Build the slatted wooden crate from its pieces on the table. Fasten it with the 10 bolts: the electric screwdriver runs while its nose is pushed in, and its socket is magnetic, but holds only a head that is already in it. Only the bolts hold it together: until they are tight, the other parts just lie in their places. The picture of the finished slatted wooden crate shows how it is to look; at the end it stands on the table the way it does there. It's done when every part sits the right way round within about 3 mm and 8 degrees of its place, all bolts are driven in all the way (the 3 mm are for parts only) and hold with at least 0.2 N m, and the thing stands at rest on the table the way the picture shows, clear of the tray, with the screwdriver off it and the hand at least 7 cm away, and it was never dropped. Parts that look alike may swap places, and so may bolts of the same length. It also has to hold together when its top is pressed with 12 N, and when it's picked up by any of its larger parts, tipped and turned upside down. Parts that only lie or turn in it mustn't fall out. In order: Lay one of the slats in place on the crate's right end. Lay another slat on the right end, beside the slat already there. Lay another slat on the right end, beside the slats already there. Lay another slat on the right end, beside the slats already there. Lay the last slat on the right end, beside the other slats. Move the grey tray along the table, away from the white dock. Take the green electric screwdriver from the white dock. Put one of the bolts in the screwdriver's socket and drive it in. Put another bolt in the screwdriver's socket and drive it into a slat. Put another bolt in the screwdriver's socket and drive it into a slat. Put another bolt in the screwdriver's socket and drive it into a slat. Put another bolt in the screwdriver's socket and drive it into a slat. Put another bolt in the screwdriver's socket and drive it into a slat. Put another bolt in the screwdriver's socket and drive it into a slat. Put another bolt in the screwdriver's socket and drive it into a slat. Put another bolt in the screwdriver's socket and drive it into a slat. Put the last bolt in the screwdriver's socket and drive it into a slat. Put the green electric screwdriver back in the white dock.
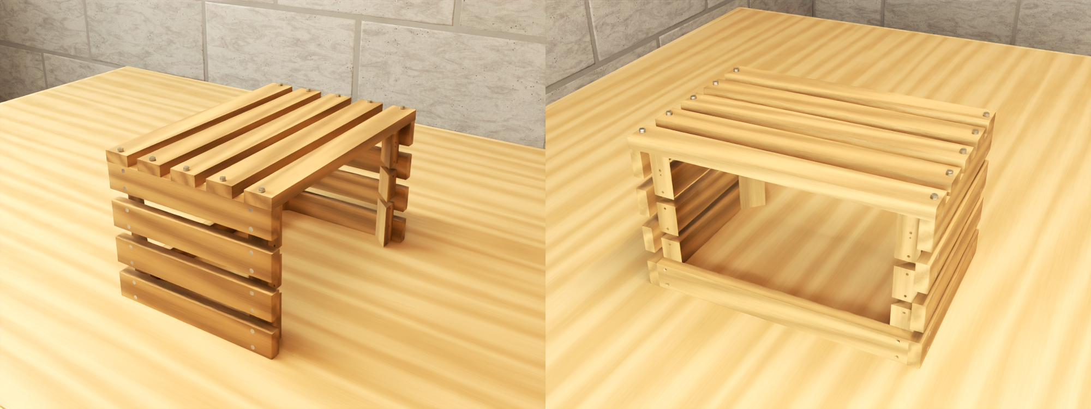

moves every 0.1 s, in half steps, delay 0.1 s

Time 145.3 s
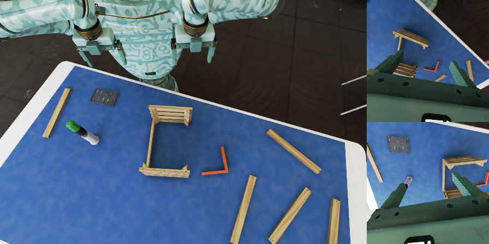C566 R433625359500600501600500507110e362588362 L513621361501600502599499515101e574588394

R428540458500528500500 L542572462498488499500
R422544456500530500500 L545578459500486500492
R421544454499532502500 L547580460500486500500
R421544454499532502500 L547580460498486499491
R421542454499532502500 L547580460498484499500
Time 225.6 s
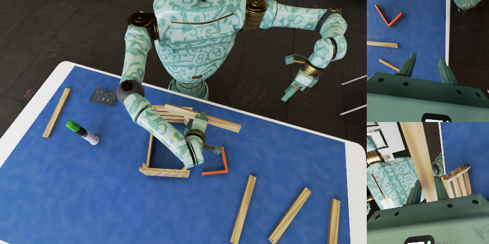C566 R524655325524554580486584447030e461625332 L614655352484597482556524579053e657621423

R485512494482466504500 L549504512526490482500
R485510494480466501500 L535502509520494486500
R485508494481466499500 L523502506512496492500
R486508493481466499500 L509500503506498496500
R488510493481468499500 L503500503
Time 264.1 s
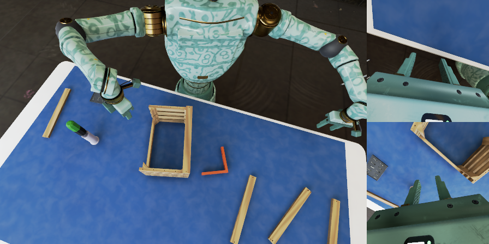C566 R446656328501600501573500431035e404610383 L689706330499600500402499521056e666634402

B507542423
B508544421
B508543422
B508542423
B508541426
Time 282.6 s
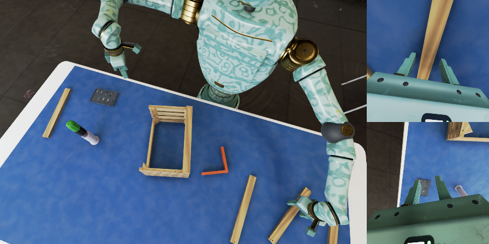C566 R439655378501600500523500403035e437610449 L637724239499600501430499571056e646645308

L500508500
hold
hold
L502498501
L502498501500500500460
L500498500500500500460
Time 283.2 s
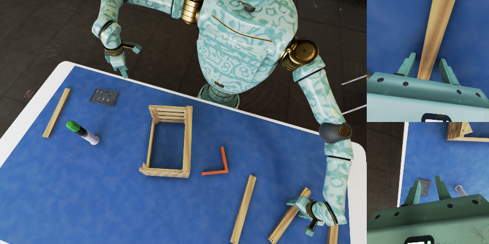C566 R439656378501600500523500403035e437610449 L637725239499600500430499571056e645645308

L500498500500500500460
L500500500500500500490
L500500500500500500490
L500498500500500500490
hold
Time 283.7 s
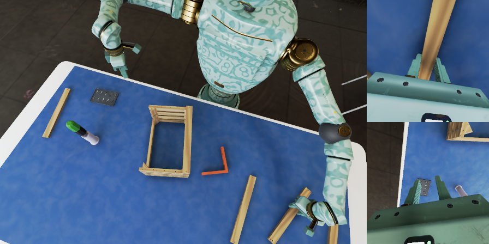C566 R439656378501600500523500403035e437610449 L637725238499600501430499571030e645646308

hold
L501500503
hold
hold
hold
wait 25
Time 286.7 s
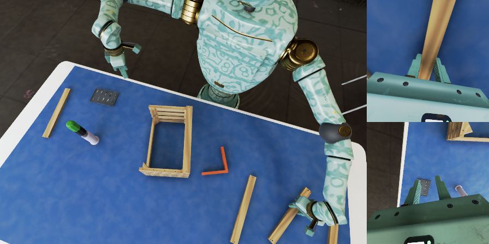C566 R439656378501600500523500403035e437610449 L637725239498600500430499571030e645646308

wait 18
L500498500
R504498500502504501500 L500490500
R508498496506510500505 L499482502
R513498494512516502500 L493470506501500503500
R517498494516522502500 L484462513502498505500
R521498491518528503500 L469456527507498509500
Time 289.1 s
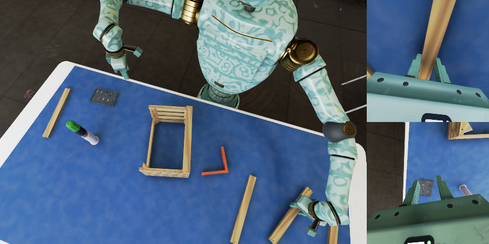C566 R442655377501600509512508401040e437608443 L635719240497600501429497571030e649642309

R523498489519530501500 L450452541514498514500
R523496489520530499500 L434454552519496518500
R524496488520532499505 L423456559520496520500
R526496488520532497500 L419456564522496521500
R528496489520530497500 L418454566521496523500
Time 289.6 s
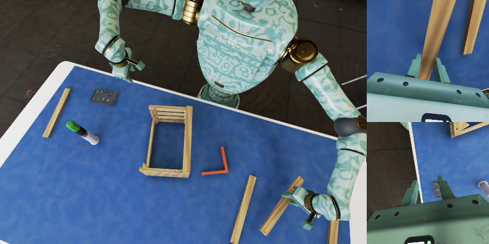C566 R449654374507596526483527405045e439605430 L618707253482597516429476567030e656638311

R528496489519530494500 L418454566521494523500
R528496489519530494500 L418454566523494524500
R530496488520530492500 L417452567523496524500
R528496487518532492505 L417452567521496525500
R528496487519532490500 L418452566521496525500
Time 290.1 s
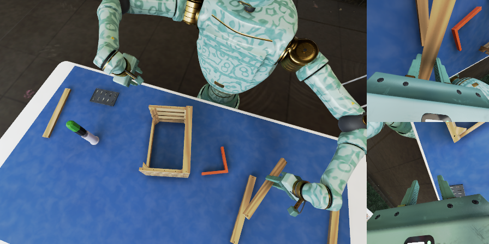C566 R456653370522589539460545420045e441605419 L596695271462587532434451556030e659637313

R528496487517530489503 L418452566521496525500
R529494485517530489500 L417452563521494525500
R529494485516530487500 L417450563521494525500
R531494486514530486500 L417450563519496524500
R531496486514532486504 L417450563519496524500
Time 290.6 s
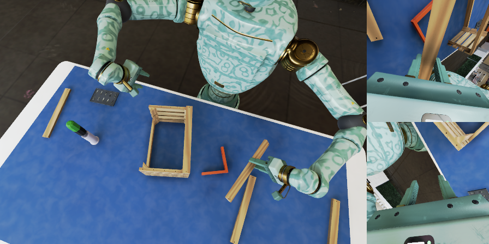C566 R465652366544579543446561442048e442609413 L574682288444570544444429543030e659639313

R530496483514532484500 L420450560520494527500
R530494481513530483500 L420450560520494527500
R530492481511530483500 L420450560518496526500e485514494
R530494481511532483503 L418450559518496526500
R529494481509532482500 L418450559518494526500
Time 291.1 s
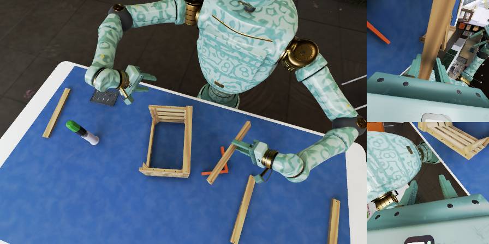C566 R473650360566566536444576467055e442617411 L553669304429548552461412528030e656643312

R529494479509532482500 L418448559518494526500
R529492479508532479500 L418446559518496526500
R529494479506532479500 L418446559518496526500
R527494478505530481500 L421448558518494526500
R527492478503530480500 L421448556518494526500
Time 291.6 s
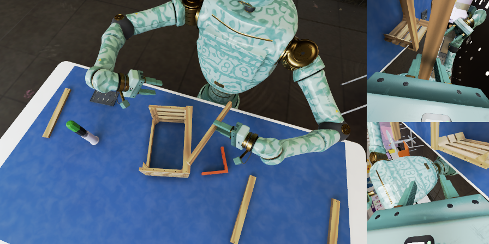C566 R480649355584551520451586486055e440627414 L534657318420525555478403513030e648650311

R528492476502532477500 L424448555516494525500
R525492477502532477500 L429454553515494523500
R525492477501532479500e497546531 L444464541512496519500
R526492476499532480500 L462474528510496514500
R526494476497532480500 L480484514505498508500
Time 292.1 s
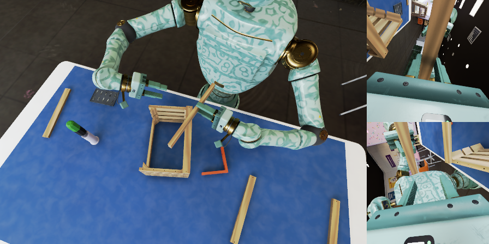C566 R487647348594534495466594500055e440638420 L516646331416502554497400500030e635659310

R524492477497532480500 L492492505
R524492477495532479500
R524492477493532478500
R524494477492532480500
R524494475492532482500
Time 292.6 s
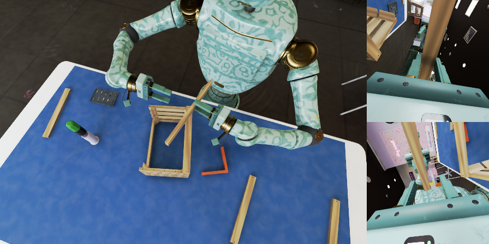C566 R494645340592513464487599504055e440650430 L514644332415500553499400498030e632661310

R527494474492528482500
R529496474493524485500
R531496475493518489500
R532496478496512494500
R528498483497508497500
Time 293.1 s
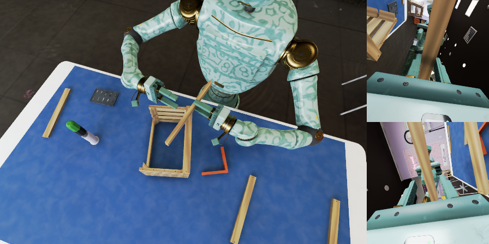C566 R501643333584500446500600500055e443657432 L514644332415500553499400498030e632661310

R519500488
R511500493
hold
hold
hold
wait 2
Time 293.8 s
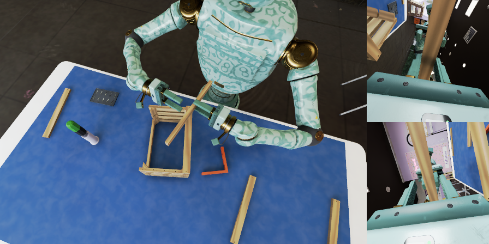C566 R504643332583499445500600499055e443658430 L514644332415500553499400498030e632661310

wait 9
R508500496
R516498491500498500500
R527498484
R535498481
R532500482499500502500
R526500486
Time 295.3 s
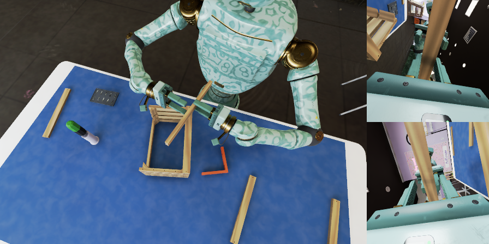C566 R510644328584499446500600499055e445658424 L514645332415500553499400498030e632661310

R516498491
R510498495
hold
hold
hold
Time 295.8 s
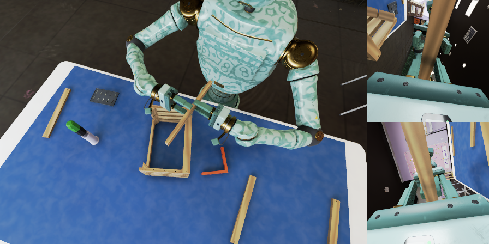C566 R513643326584499446500600499055e446658422 L514644332415500553499400498030e632661310

R499500502500500500460
R499500502500500500460
R502498501500500500460
R502498501
hold
R499500502500500500470
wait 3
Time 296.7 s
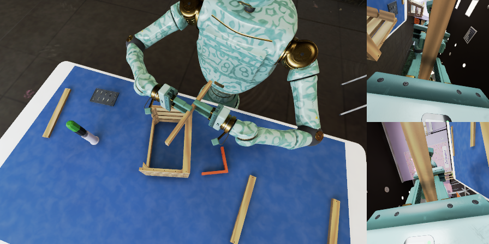C566 R513644326584499446500600499030e446658422 L514645332415500553499400498030e632661310

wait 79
L502498501499500502523
hold
hold
hold
hold
R502498501
hold
L504500500
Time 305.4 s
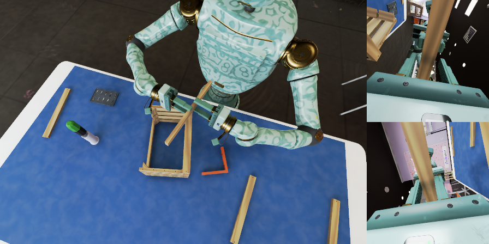C566 R513644326584500446500600499030e446658422 L514644332415499553500400498053e632661310

L510500497
L521498489
L530500481
R497498503 L539500476498500495500
R491498507 L547502471495500492500
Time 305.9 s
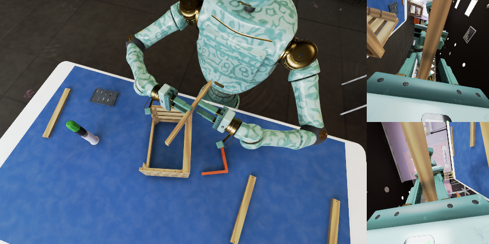C566 R513644326584500446500600499030e445658423 L521645328415501553498400499053e638660311

R485500512501498503500 L550504469490500486500
R481504512502498505500 L550508469487500478500
R480508508505496510500 L549512471483500472500
R486514503511494517500 L549512471481500470500
R493516497513490522500 L550512469480502469500
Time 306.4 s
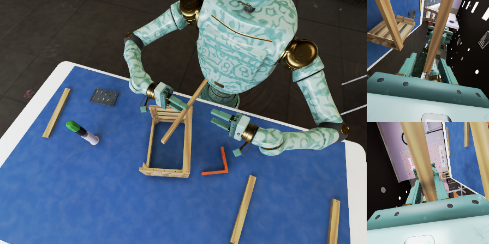C566 R509645328585506448494600502030e444656425 L533647321417521551481402510053e647650310

R497520490515488529500 L550512468480502467500
R500524489516488532500 L551510466480500467500
R498524489515490533500 L553510466480500469500
R498522489515490533500 L553510466480500469500
R497522490515490533500 L553510466480500467500
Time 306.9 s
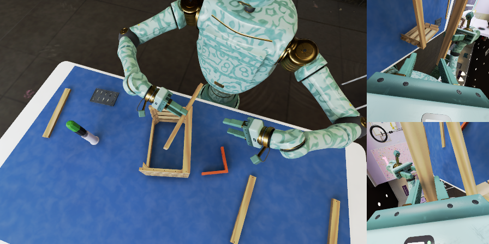C566 R508652325584538461464592515030e442642414 L548651310429556543452417529053e654636310

R495522490513488533500 L553510466480500467500
R495522490513488535500 L551510466480500467500
R496520488511490534500 L553510466480502467500
R494520487511490534500 L556508465480502467500
R493520489511490534500 L554508465480500469500
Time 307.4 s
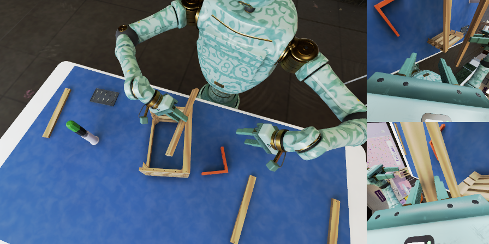C566 R507658322571566475437575519030e446630403 L563654301450581531430441542053e655628310

R495520490511488534500 L554506465480500469500
R495520490508488535500 L556506465480502467500
R493518489508488535500 L556506465480502467500
R492518488508490535500 L556506465478500466500
R492518488506490534500 L558506464478500466500
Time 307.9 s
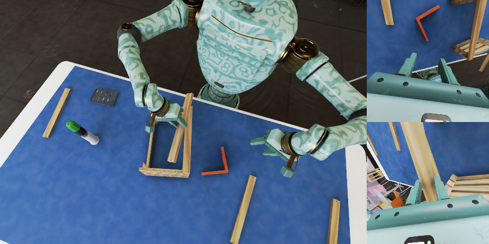C566 R505664319550585488416552517030e452621394 L576655292473595516419469549053e655624310

R492518488504488536500 L553504466481502470500
R492516488504488536500 L547502471484502473500
R492516488506490536500 L536500479487502478500
R492516488504490536500 L522500487490500486500
R492516488503490533500 L511500493495500492500
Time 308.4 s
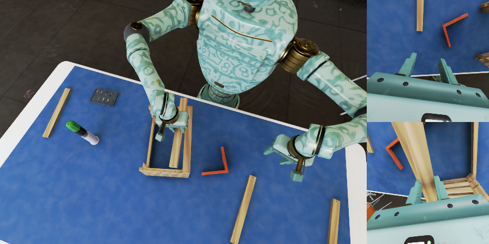C566 R503670315518598497402518509030e464611382 L589656283497600501414497552053e656618310

R493520489502490529500
R496526492501492520500
R498528495500496513500
R498526499
R500520500499500502500
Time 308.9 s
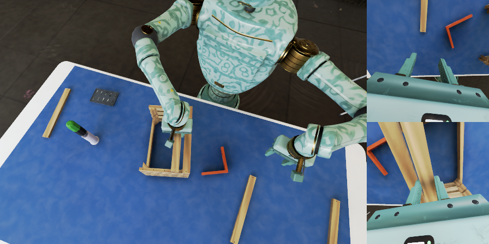C566 R501677313501600499400501504030e470611378 L589656283499600500414499552053e655618310

R499512502
hold
hold
R502498501
hold
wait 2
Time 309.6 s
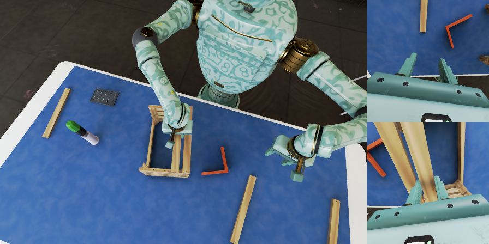C566 R501679313501600499400501504030e470612377 L589656283499600500414499552053e655618310

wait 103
R499502502
R499508502502498501500
R499512502
R499514502
R499512502
R499508502
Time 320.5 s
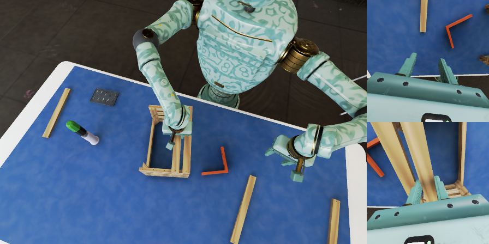C566 R501682313501600500400501503030e471614377 L589656283499600500414499552053e655618310

R500504500
hold
hold
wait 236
R501500503500500500515 L500504496
R501500503500500500505 L499514487
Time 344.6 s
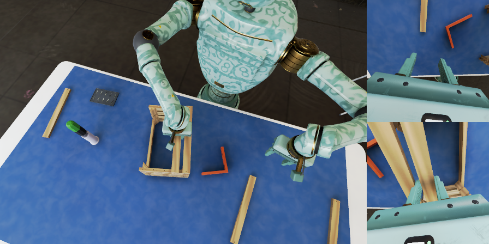C566 R501682313501600499400501503030e471614377 L589656283499600500414499552053e655618310

L495530474500498500504
L489548460500496500500
R500498500 L485562448500494500500
R500496500 L483570438498494499500
R499488502 L482576434497494501500
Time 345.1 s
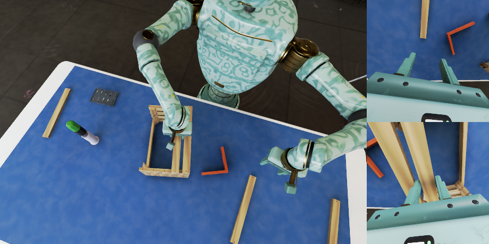C566 R501682313501600499400501503035e471614377 L586668273499600501413499549057e649623306

R499480502 L483578432497494501500
R497472503 L483576430497494501500
R495462507 L483576432497494501500
R486456516 L481576431497494501500
R474456531 L482576434497492501500
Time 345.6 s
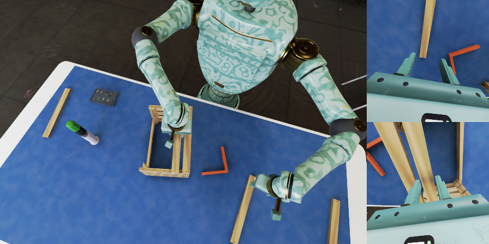C566 R500675314501600499400501503035e469609379 L582689254499600501410499544057e636632302

R456464550 L483574438497494501500
R443472566 L486572446498496499500
R435478576 L489564460498496499500
R432482579 L494552476
R430482580 L499534487
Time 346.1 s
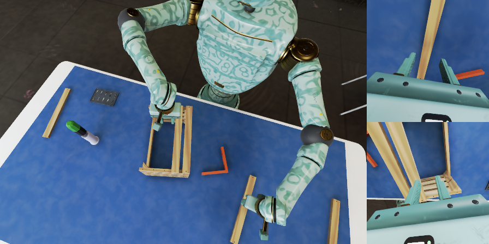C566 R487667329501600499400501503035e453603396 L578708240499600501408499540057e617641300

R430478579 L500518496
R430480579 L499506497
R430482580
R430480580
R430480579
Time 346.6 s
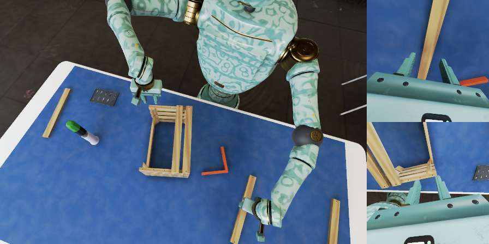C566 R468662351501600499400501503035e442601420 L578712239499600500408499540057e615642301

R430480579
R430480579500500500500
R433482576
R437484571
R449488556
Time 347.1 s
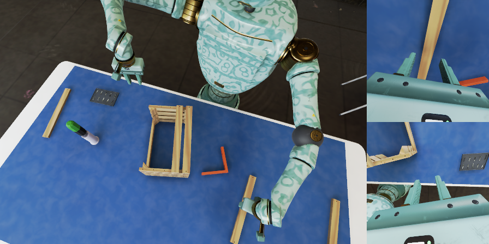C566 R450657371501600498400501503035e438603444 L578712239499600500408499540057e615642301

R465492538
R479494522e503496520
R490496509502502501500
hold
hold
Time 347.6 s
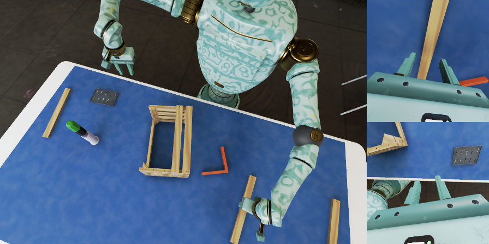C566 R443655378501600498400501503035e439603450 L578712239499600500408499540057e616642301

R501500503
hold
hold
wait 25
L500506500
L500516500
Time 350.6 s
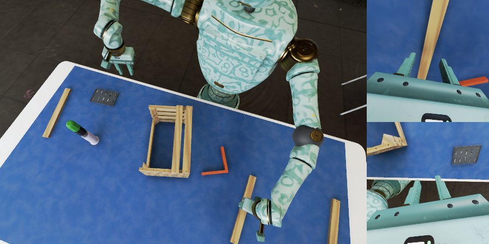C566 R443655378501600499400501504035e439603450 L578712239499600500408499540057e615642301

L499530502
L499538502
L502538501
L502530501
L502522501
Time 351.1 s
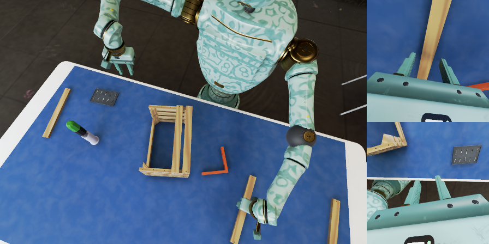C566 R443655378501600499400501504035e439603450 L578721239499600500408499540057e611647302

L500516500
L500512500
L500506500
hold
hold
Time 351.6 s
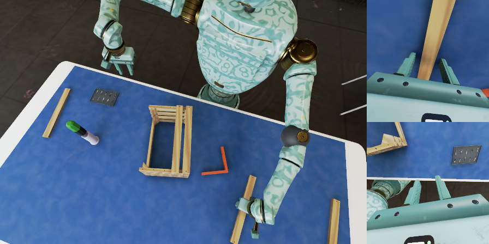C566 R443655378501600499400501504035e439603450 L578724239499600500408499540057e608648303

L502500501500498500460
L502500501500498500460
L500498500500500500460
L500498500500500500490
L499498502500500500490
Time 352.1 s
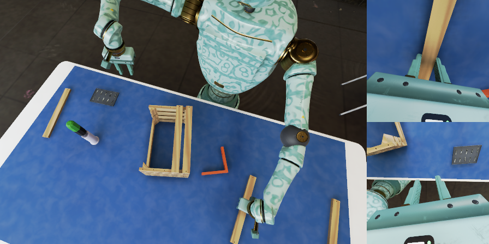C566 R443655378501600499400501504035e439603450 L578725239499600500408499539030e608648303

L499498502500500500490
hold
hold
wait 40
R508500495501502498500 L502492501
R518502485502506494503 L502484501
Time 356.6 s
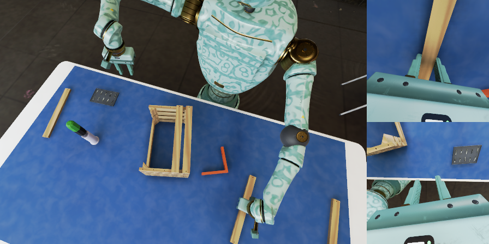C566 R444656378501600499400501504035e439603449 L578724239499600500408499539030e609648303

R533502469504514489500 L499472504499500502500
R546502455506520485503 L494460511502502505500
R560502443507524481500 L486448525506502513500
R567502435506526479500 L478438541508502518500
R568502431505528476500 L472430558512502524500
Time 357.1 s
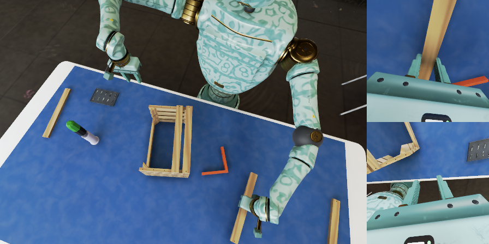C566 R455656366514599503403513520041e439601438 L576715242493600502409493540030e617645301

R568502431505528476505 L465426570515504529500
R569502430503528475500 L461426575516504532500
R570500428501528475500 L461428577517506534500
R568500427500530477500 L461426577519506535500
R567502429498530476505e514520450 L459422575518504532500
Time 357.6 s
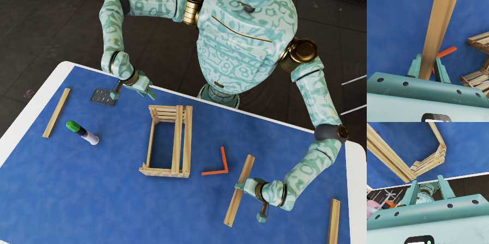C566 R475656345538593499419534547046e442606416 L565693263464592517417461540030e638641304

R569502430496528475500 L461424575518504532500e536494513
R570500428495528474500e514528456 L461422577518506532500
R568504425495530474500 L461428577520506533500
R565496422492530476500 L460420573520504533500
R565498428491530478500 L463422578520504533500
